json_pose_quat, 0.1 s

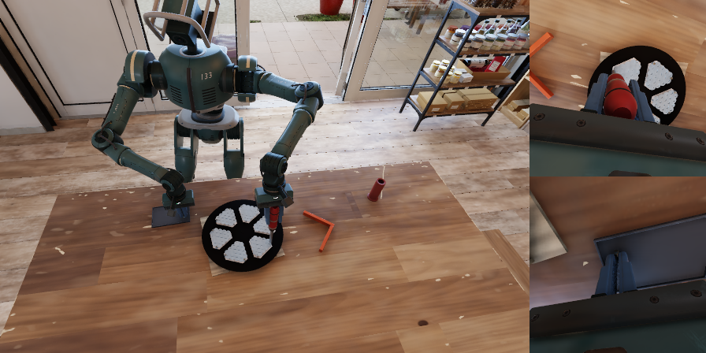R 471 -23 15, 0 0 -100, 24 -97 0, 5. L 599 330 203, 26 6 -96, 24 -97 1, 30. Base. Camera 1100 282 983, -66 1 -75, -2 100 4
{"right": {"position": [0.471, -0.023, 0.015], "rotation": [0.002, -0.993, -0.119, 0.001], "gripper": 0.005}, "left": {"position": [0.599, 0.330, 0.203], "rotation": [0.013, -0.984, -0.120, -0.132], "gripper": 0.030}, "base": [0.000, 0.000, 0.000]}

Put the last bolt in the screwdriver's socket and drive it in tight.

{"right": {"position": [0.472, -0.024, 0.015], "gripper": 0.000}, "left": {"position": [0.599, 0.331, 0.199], "rotation": [0.016, -0.984, -0.119, -0.131], "gripper": 0.000}}
